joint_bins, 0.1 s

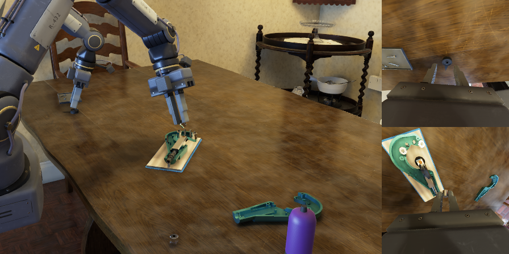R joints -33 51 -19 83 -31 65 8, 527 -127 115, 5 -41 -91, 46 -80 39, 14. L joints 26 39 11 94 -40 67 -8, 406 374 37, -33 8 -94, -28 -96 1, 42. Torso joints 454. Base. Camera -16 -1023 511, 50 78 -37, 84 -54 1

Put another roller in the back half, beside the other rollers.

128 131 132 126 120 126 108 0 128 128 128 128 128 128 128 98 128 128 128 128
